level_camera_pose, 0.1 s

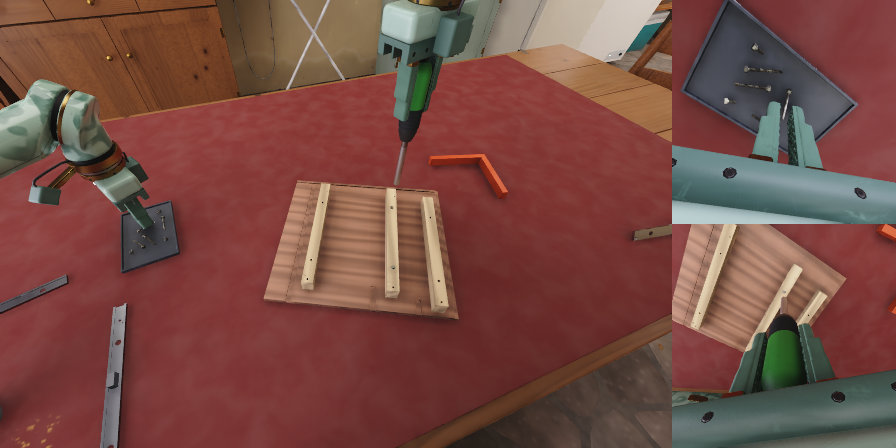R 107 206 388, 0 100 0, 79 0 61, 30. L -368 417 361, 0 100 -1, -77 1 64, 10. Base. Head -8 50. Camera 1205, 0 77 64, 100 0 0
R527552347500600500579500561030 L408604340500600499423501564010 B500500500 E500500

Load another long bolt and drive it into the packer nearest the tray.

R527551347500600500579500561020 L408605340500600500423500564010 E501500
